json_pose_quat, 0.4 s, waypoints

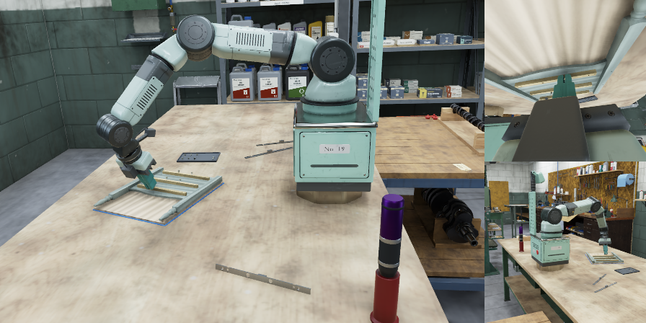R 524 52 804, -17 -47 -86, 94 -35 0, 2. Camera 81 1213 1284, 13 -93 -33, -99 -12 -5
{"arm": {"position": [0.524, 0.052, 0.804], "rotation": [0.149, 0.792, 0.552, -0.213], "gripper": 0.002}}

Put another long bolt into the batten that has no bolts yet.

{"arm": {"position": [0.524, 0.051, 0.801], "gripper": 0.003}}
